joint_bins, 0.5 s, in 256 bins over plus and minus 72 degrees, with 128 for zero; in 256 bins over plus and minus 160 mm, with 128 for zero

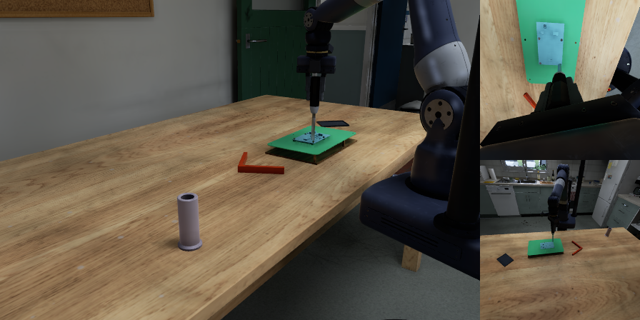R joints 5 30 80 0 70 47, 520 -38 188, 0 0 -100, -79 -62 0, 28. Torso joints 430. Base. Camera -385 862 417, 78 -53 -33, -57 -82 -1

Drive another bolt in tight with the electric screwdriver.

129 127 125 128 131 127 0 128 128 128 128
